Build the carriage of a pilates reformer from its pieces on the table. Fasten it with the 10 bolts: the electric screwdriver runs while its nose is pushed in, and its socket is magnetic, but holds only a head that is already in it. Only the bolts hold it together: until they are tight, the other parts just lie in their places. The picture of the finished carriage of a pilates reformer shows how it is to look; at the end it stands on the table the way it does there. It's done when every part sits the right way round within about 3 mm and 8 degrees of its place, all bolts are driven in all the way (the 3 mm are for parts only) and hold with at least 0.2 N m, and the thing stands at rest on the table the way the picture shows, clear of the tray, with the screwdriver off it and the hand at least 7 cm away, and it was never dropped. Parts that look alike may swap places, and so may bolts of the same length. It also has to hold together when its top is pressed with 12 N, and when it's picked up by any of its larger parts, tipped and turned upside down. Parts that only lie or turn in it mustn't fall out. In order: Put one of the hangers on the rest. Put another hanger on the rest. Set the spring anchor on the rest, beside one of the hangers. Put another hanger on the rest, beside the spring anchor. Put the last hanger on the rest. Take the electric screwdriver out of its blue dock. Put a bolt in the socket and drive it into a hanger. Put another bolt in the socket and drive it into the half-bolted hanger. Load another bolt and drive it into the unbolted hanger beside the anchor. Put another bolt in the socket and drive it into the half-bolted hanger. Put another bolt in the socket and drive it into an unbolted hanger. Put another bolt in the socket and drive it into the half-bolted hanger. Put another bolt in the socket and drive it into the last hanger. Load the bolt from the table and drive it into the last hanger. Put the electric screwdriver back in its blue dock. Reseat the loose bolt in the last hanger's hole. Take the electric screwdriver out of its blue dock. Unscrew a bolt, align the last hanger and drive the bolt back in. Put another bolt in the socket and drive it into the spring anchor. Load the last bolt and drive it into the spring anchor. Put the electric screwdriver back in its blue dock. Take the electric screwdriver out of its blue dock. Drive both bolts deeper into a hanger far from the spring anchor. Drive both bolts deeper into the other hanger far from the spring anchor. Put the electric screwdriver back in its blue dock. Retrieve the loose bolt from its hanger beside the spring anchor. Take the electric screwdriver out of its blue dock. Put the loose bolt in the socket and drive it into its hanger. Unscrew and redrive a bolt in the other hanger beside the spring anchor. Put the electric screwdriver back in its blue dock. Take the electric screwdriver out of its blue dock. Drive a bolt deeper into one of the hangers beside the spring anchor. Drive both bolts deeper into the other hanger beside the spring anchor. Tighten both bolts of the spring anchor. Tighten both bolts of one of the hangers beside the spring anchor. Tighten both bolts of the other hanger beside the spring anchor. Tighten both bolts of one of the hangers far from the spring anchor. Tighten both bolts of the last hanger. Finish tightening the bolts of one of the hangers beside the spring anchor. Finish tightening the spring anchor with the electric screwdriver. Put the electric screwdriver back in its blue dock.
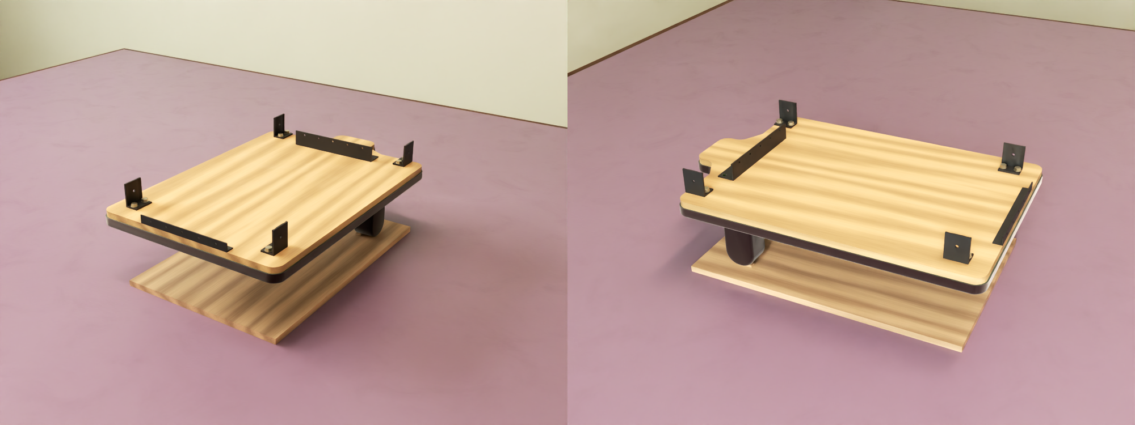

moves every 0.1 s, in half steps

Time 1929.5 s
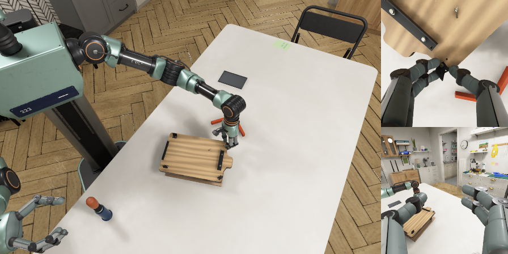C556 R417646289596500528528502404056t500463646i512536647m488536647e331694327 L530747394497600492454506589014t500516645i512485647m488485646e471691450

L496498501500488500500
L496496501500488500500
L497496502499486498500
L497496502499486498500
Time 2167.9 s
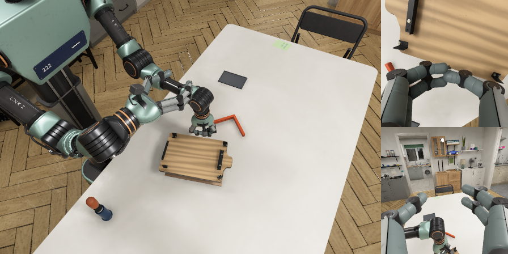C556 R488616366568500573573502432056t500463646i512536647m488536647e393664353 L505734400504600501400504494000t500507628i512497630m488497630e438674446

B500554500
B500547500
B500537500
B499527501
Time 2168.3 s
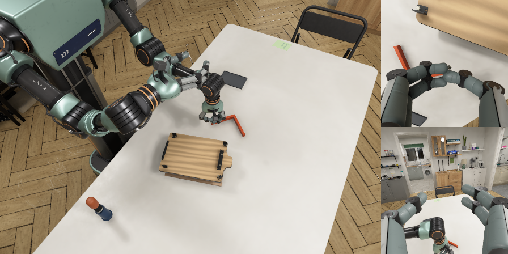C556 R499616382568501573573502432056t500463646i512536647m488536647e403664369 L515735416503600500400503493000t500507628i512497630m488497630e449674463

B499517501
hold
hold
hold
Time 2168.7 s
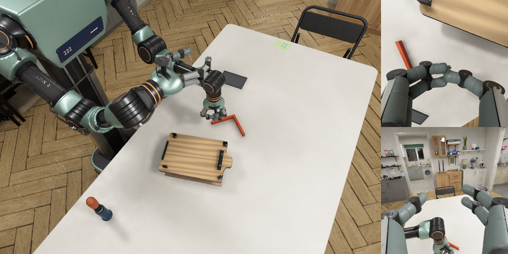C556 R499616384568500573573502432056t500463646i512536647m488536647e405664373 L516734418504600501400504493000t500507628i512497630m488497630e451674467

hold
hold
hold
hold
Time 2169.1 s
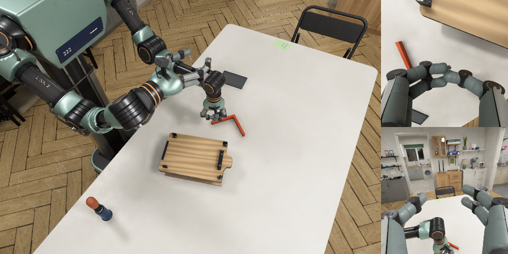C556 R499616384568500573573502432056t500463646i512536647m488536647e405664373 L516734418504600501400504493000t500507628i512497630m488497630e451674467

hold
L497496500
hold
L498498501
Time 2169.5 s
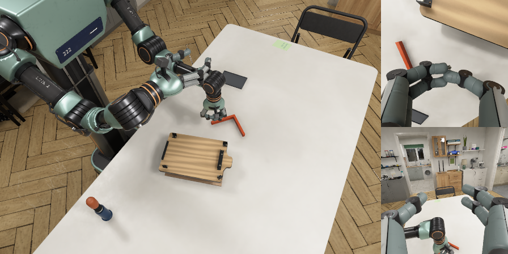C556 R499616384568500573573502432056t500463646i512536647m488536647e405664373 L516734418504600501400504493000t500507628i512497630m488497630e451674467

Rm500501500
R494504499498500501500t500498500i500502500m500502500
R491512494497502502500
R486530481495504506500m500502500
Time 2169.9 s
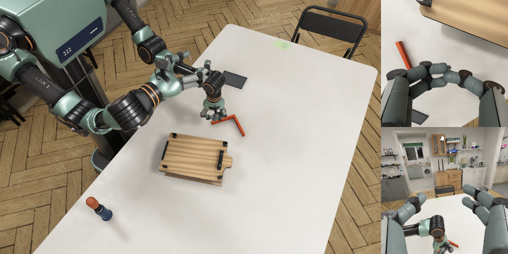C556 R498618383569502573573502431059t500461646i512537647m488537647e404665373 L516734418504600501400504493000t500507628i512497630m488497630e451674467

R482550469493508510500
R476568461489510516500
R470582455486510518500
R464588452484510519500
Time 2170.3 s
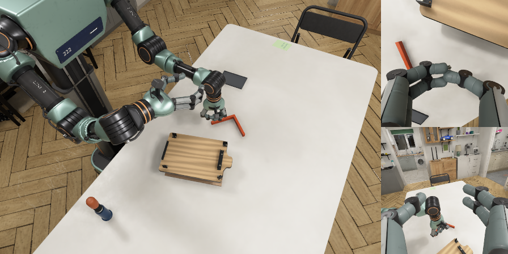C556 R494634374572516567567504426060t500461646i512537647m488538647e397670369 L516734418504600501400504493000t500507628i512497630m488497630e451674467

R462590451484510519500
R460590453484510522500
R458588454484510522500
R452588456482510523500
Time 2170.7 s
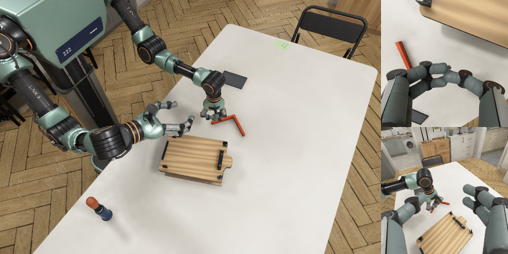C556 R485653363574534559561505421060t500461646i512537647m488538647e387675365 L516734418504600501400504493000t500507628i512497630m488497630e451674467

R447586459482510523500
R442584458482508523500
R438580456485508523500
R434576457483506525500
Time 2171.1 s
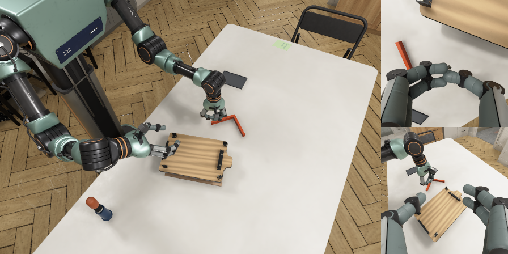C556 R473671354570552549555505417060t500461646i512537647m488538647e375679362 L516734418504600501400504493000t500507628i512497630m488497630e451674467

R435574459482506526500
R434570462482506526500
R428568463482506526500
R423568463482506526500
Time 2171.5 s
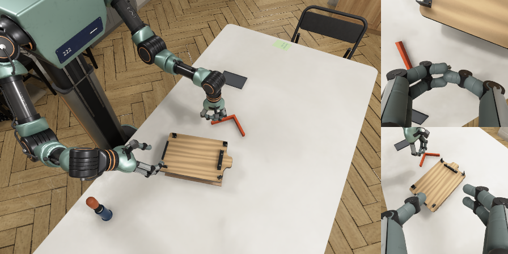C556 R459686345561569539551504414060t500461646i512537647m488538647e363681358 L516734418504600501400504493000t500507628i512497630m488497630e451674467

R419564465483504527500
R417562465483504527500
R413558467481502529500
R412552468481502529500
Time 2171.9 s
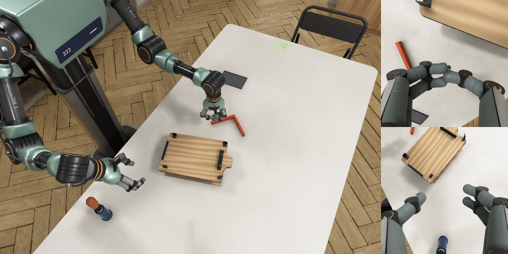C556 R441700337546584528548503412060t500461646i512537647m488538647e351680356 L516734418504600501400504493000t500507628i512497630m488497630e451674467

R406548467481502531500
R405542469481502531500
R401538471481500531500
R401530471481500531500
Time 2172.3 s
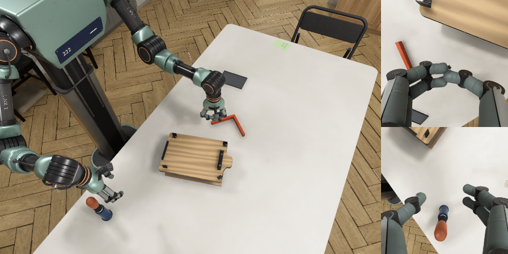C556 R421709330527595516547502412060t500461646i512537647m488538647e338677353 L516734418504600501400504493000t500507628i512497630m488497630e451674467

R403524473479498533500
R405520473481498531500
R416516477483498527500
R433512483487498522500
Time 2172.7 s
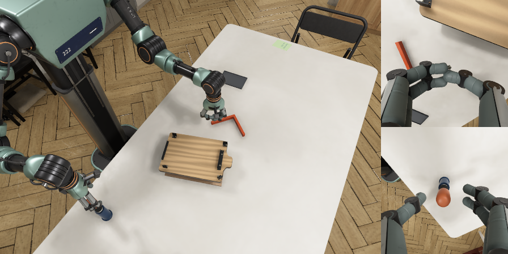C556 R403714324507600503548500412060t500461646i512537647m488538647e327672350 L516734418504600501400504493000t500507628i512497630m488497630e451674467

R453508490490498517500
R475502496494500509500
R488500501
hold
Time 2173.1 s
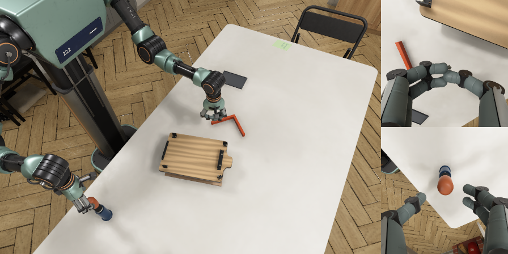C556 R398715323501600500548500412060t500461646i512537647m488538647e324670350 L516734418504600501400504493000t500507628i512497630m488497630e451674467

hold
R500496503
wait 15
R500500503
R498506504
R497516502
